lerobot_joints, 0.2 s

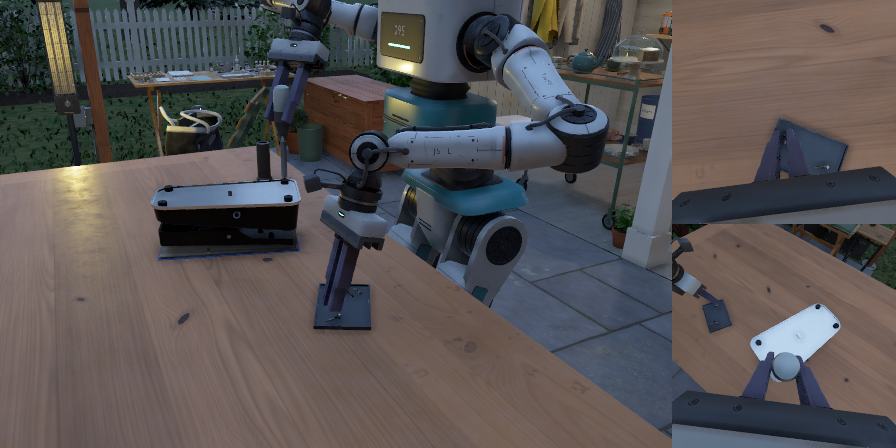R joints 109 34 -94 128 -101 71 -115, 421 -24 1030, 43 28 -86, 55 -84 0, 37. L joints 30 68 -43 108 59 -74 40, 457 387 801, 26 3 -96, 11 -99 0, 11. Torso joints 361. Base. Camera 754 1157 1282, -34 -86 -38, -93 37 0
{"right_j1.pos": 108.7, "right_j2.pos": 33.6, "right_j3.pos": -94.1, "right_j4.pos": 127.6, "right_j5.pos": -101.4, "right_j6.pos": 71.1, "right_j7.pos": -114.7, "right_grip.pos": 29, "left_j1.pos": 29.6, "left_j2.pos": 67.8, "left_j3.pos": -42.8, "left_j4.pos": 108.1, "left_j5.pos": 58.5, "left_j6.pos": -74.0, "left_j7.pos": 40.0, "left_grip.pos": 8, "t1.pos": 360.8, "forward.pos": 0.0, "left.pos": 0.0, "turn_left.pos": 0.0}

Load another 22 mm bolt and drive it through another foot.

{"right_j1.pos": 108.4, "right_j2.pos": 33.6, "right_j3.pos": -94.3, "right_j4.pos": 127.6, "right_j5.pos": -101.8, "right_j6.pos": 70.9, "right_j7.pos": -114.6, "right_grip.pos": 0, "left_j1.pos": 29.6, "left_j2.pos": 67.8, "left_j3.pos": -42.8, "left_j4.pos": 108.1, "left_j5.pos": 58.5, "left_j6.pos": -74.0, "left_j7.pos": 40.0, "left_grip.pos": 8, "t1.pos": 360.7, "forward.pos": 0.0, "left.pos": -0.1, "turn_left.pos": 0.0}
